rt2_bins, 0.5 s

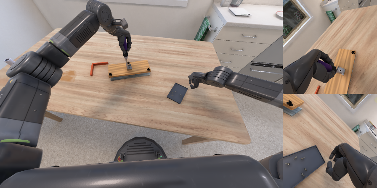R 471 -353 57, 0 1 -100, 99 -12 0, 1, tips 17 36 106, 18 59 108, 7 44 74, -10 40 66, -21 39 60. L 644 52 212, -6 -2 -100, -82 57 4, 18, tips 15 -28 123, 23 -56 124, 6 -66 125, -10 -44 56, -22 -42 51. Base. Head -3 53. Camera 109 -6 556, 53 -3 -85, -6 -100 0

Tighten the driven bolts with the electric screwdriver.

0 128 128 128 128 128 128 253 128 128 128 128 128 128 128 128 128 128 128 128 128 128 128 128 128 125 128 128 128 247 128 128 128 128 128 128 128 128 128 128 128 128 128 128 128 128 128 128 128 128
